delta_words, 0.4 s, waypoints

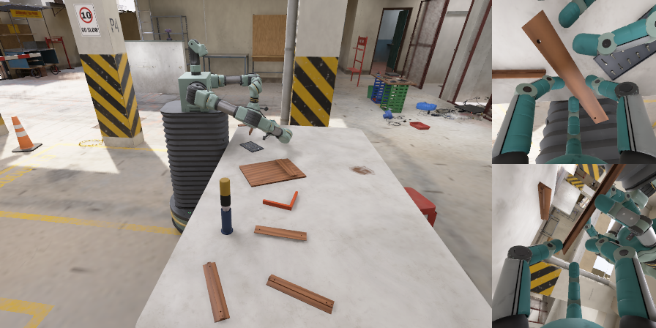R 130 588 1700, -48 -1 88, 1 -100 -1, 39, tips 0 -28 146, 24 14 147, -24 14 146. L 40 583 1713, -9 100 -1, 32 2 -95, 34, tips 0 28 147, 20 -13 146, -20 -12 146. Base. Camera 702, 0 47 88, 100 0 0

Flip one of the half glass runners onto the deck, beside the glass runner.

R right 24 up 22 near 106 tipnear 11 tipright 6 open 1t500501500i500500500m500500500 L right 0 close 15t500491497i499506499m501505499 B500500500
